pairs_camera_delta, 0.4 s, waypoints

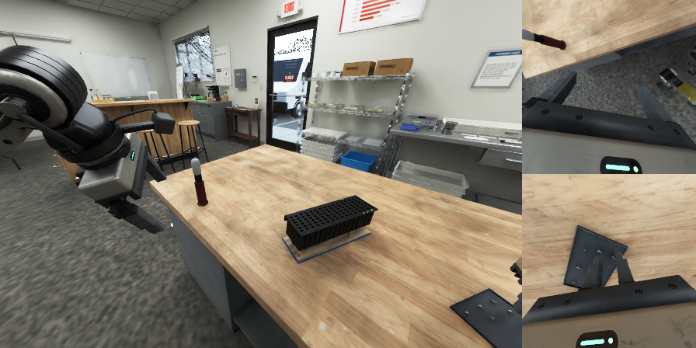R 596 304 381, -1 91 42, 80 26 -54, 23. L -198 47 332, 11 62 77, 31 72 -62, 108. Base. Camera 481, 0 -89 -45

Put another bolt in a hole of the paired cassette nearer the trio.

R: position x=+4 y=+7 z=-2 rotation rx=+0.5 ry=-0.7 rz=+0.4 | L: position x=+0 y=+0 z=+0 | base forward=+0 left=+0 turn_left=+0.0
